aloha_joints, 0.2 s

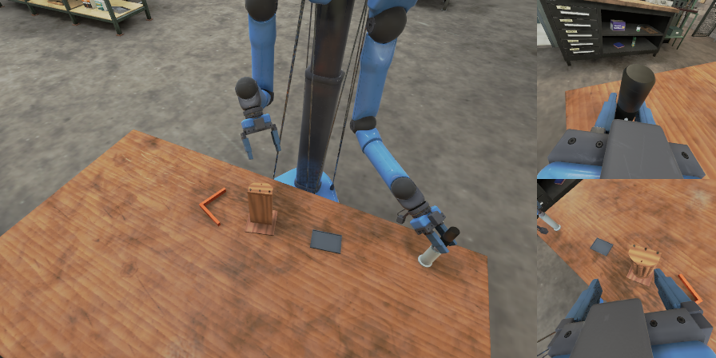R joints -15 -3 136 21 -96 -24, 446 -34 1050, 45 50 -74, 75 -67 0, 94. L joints 39 1 90 -38 -34 43, 449 622 903, 44 81 -40, 88 -48 -2, 35. Torso joints 723. Base. Camera 1073 289 1724, -59 -29 -76, -43 90 -1
[0.684, 0.012, 1.574, -0.670, -0.587, 0.758, 0.37, -0.262, -0.049, 2.378, 0.371, -1.674, -0.412, 1.00, 0.723, 0.000, 0.000, 0.000]

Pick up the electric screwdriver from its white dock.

[0.683, 0.007, 1.664, -0.598, -0.655, 0.669, 0.00, -0.260, -0.051, 2.380, 0.372, -1.673, -0.414, 1.00, 0.723, 0.000, 0.000, 0.000]
